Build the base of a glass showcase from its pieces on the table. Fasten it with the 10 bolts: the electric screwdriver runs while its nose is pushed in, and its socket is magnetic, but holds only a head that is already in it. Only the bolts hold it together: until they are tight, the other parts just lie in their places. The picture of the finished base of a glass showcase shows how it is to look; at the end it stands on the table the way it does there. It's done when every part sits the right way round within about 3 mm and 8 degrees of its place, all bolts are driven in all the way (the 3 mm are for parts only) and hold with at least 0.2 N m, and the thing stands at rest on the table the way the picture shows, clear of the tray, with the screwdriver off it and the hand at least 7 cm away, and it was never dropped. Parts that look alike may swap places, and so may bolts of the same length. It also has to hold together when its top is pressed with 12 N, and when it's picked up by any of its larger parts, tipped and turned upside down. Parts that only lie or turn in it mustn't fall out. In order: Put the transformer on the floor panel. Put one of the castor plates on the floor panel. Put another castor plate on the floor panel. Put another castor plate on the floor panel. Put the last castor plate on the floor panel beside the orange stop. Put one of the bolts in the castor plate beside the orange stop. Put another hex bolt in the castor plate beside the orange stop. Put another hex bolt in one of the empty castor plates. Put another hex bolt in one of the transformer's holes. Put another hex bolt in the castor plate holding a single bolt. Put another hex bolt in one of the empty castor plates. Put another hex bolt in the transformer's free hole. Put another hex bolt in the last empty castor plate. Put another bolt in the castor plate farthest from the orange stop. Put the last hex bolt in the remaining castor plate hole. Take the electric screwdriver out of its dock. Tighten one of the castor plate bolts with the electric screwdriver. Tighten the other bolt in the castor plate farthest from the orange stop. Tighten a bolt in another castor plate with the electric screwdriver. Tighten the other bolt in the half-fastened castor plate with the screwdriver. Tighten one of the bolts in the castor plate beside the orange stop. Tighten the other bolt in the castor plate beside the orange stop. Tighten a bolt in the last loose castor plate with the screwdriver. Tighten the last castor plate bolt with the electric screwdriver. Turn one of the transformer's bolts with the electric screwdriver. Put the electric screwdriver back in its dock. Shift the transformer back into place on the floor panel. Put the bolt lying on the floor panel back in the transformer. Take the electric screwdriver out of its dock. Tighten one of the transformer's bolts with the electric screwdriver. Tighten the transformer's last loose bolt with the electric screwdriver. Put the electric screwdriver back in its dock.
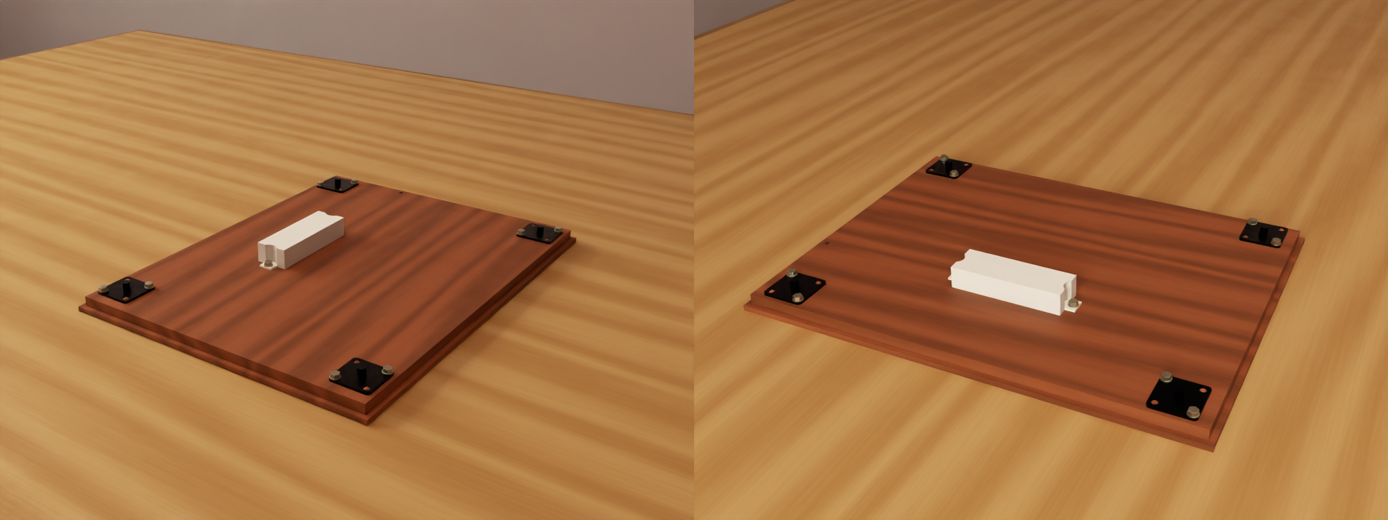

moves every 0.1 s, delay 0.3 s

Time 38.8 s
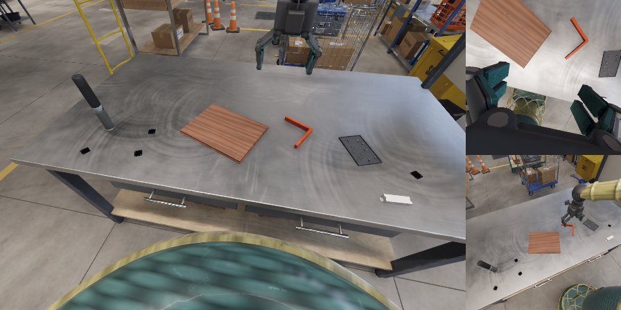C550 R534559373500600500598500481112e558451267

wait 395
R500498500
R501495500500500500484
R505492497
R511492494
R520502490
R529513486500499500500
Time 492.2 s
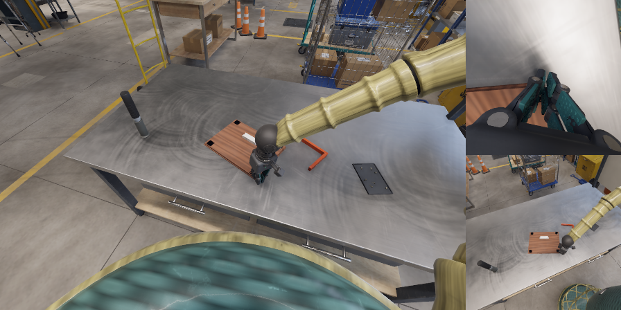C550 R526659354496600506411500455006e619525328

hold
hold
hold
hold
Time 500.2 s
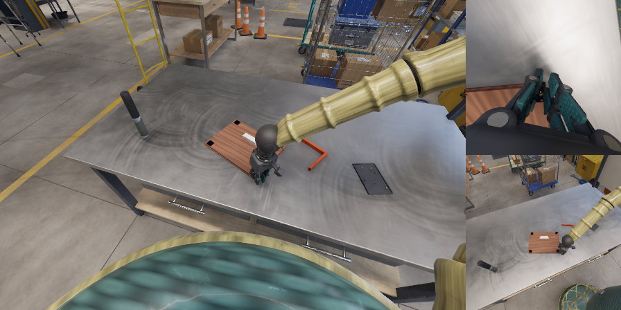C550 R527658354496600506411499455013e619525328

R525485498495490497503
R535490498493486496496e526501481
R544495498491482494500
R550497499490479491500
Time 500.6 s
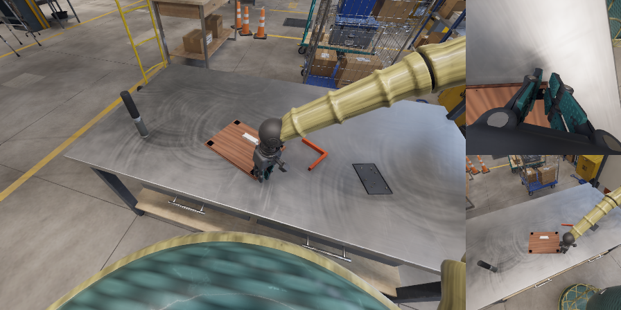C550 R531653354498600504413500450016e622521325

R553498499490478490500
R555498498491478489500
R554498498492478488500
R553497498493477487500
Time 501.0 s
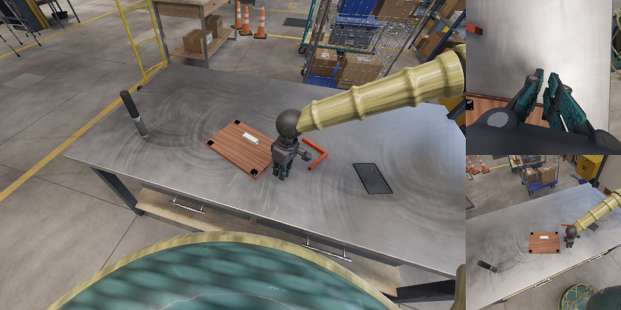C550 R550650353508599492431500428012e632521317

R553497499494477486500
R552496499495477486500
R552497498496477486500e503490490
R551497496497477485500
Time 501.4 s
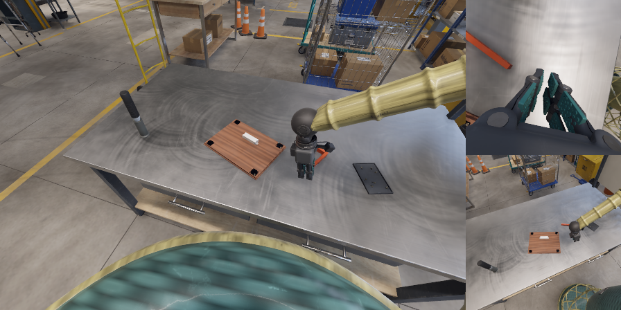C550 R573649352528595487458500409012e637519311

R550498496499478485500
R549498496500478485500
R550499495501477485500e507491486
R550500495502477485500
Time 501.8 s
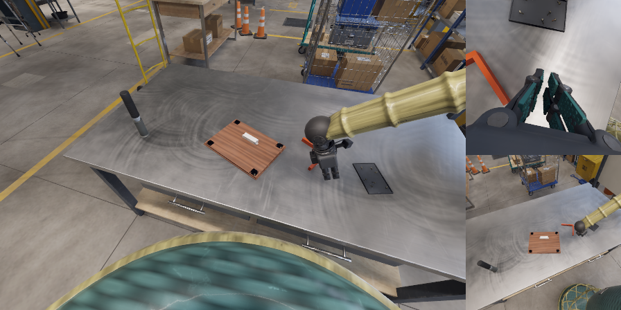C550 R596648351549587495491500400012e640515306

R550500494503477486500
R549499494504477486500e516497476
R549498493506477487500
R548500492507478488500
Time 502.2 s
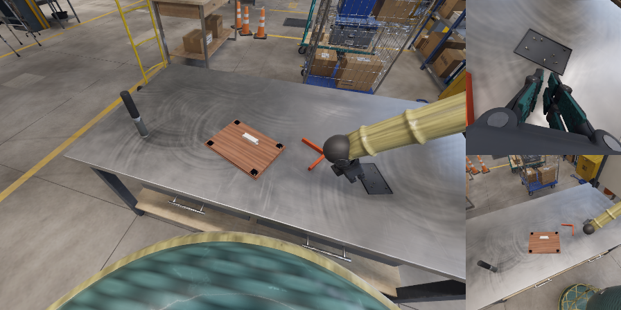C550 R617648349564575516525500403012e643511300

R546504492507479488500
R540509493507481490500e525513473
R531512494506485493500
R521511495504490495500
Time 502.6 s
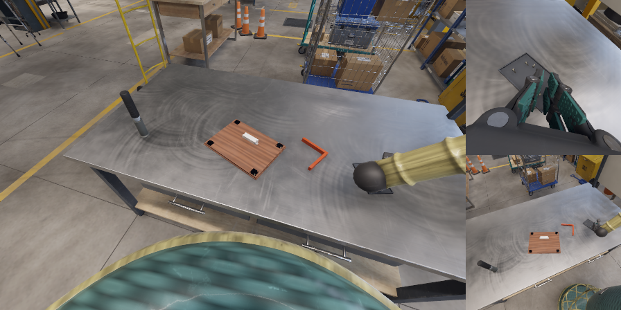C550 R639648346566561543555500416012e652510287

R511508497502495497500
R503504499501498499500
R500501499
hold
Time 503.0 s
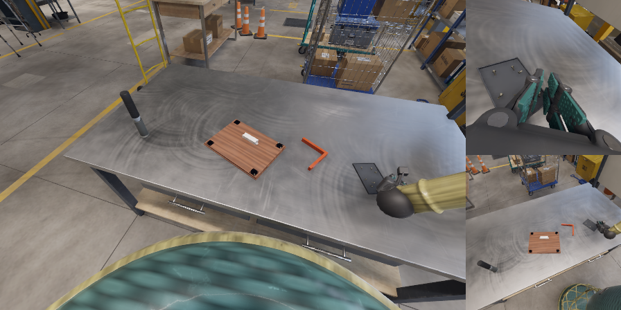C550 R651653344562551560570499428012e660515278

hold
hold
hold
hold
hold
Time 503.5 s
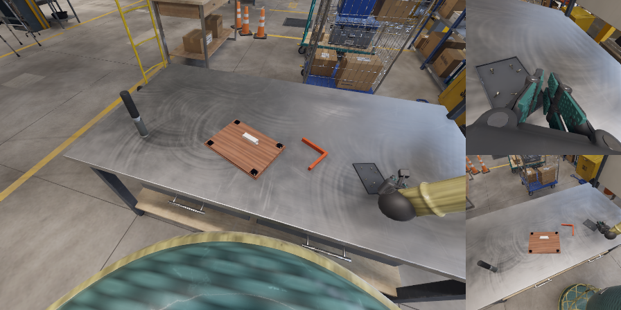C550 R651654343561551561571500429012e661517278

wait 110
R500500500
R500501501
R501503502
R501504503501500499500
R501505503
R501506503
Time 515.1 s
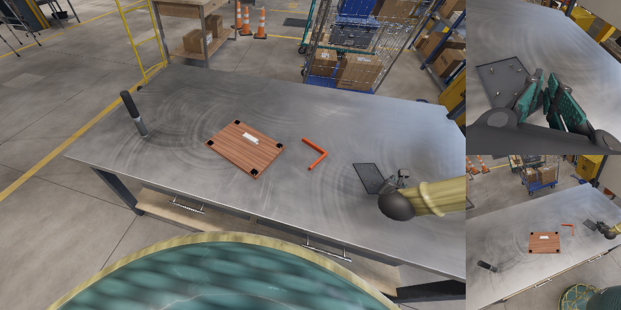C550 R652654344561551561571500429012e661517278

R501506501
R499504500
R499502500
R499501500
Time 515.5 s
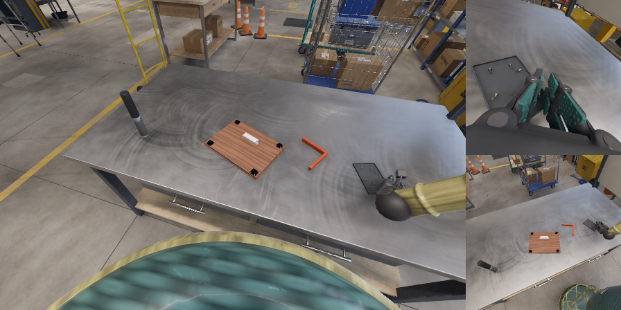C550 R652657345562550561571500429012e661520280

hold
R500500500
hold
hold
hold
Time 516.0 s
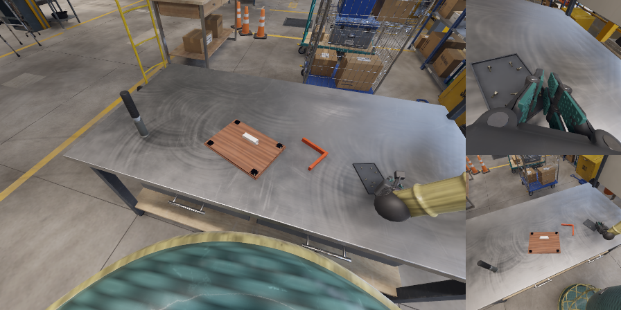C550 R652658345562550561571500429012e662521281

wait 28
R499499500500500500488
hold
hold
R500500500
hold
hold
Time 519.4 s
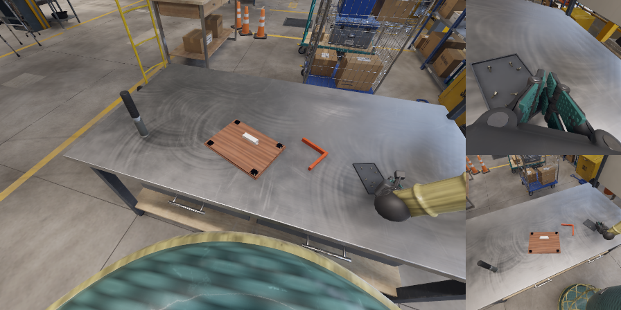C550 R652658345562550561571500429006e662521281

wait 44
R499499500
R499497500e502499495
R500491500
R500484499
R497479501499501501500
R491478505498503502500
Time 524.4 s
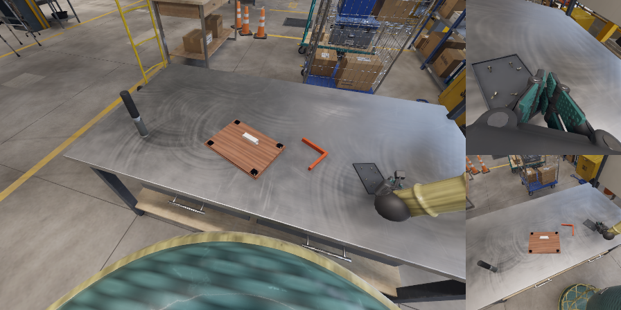C550 R652657345562550561571500429006e662521280

R483481511497506503500
R473488516495510505500e479485523
R464493520494513507500
R457496523493515509500
